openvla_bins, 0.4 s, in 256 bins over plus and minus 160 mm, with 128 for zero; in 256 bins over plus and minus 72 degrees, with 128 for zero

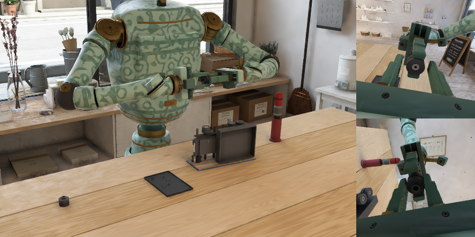R 98 -139 1624, 84 -17 52, -6 -97 -22, 29. L 106 -140 1629, -83 17 -52, -55 -15 82, 46. Base. Camera 680, 1 -95 -32

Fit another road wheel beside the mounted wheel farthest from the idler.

128 128 128 128 128 128 0 128 127 128 128 128 128 0 128 128 128
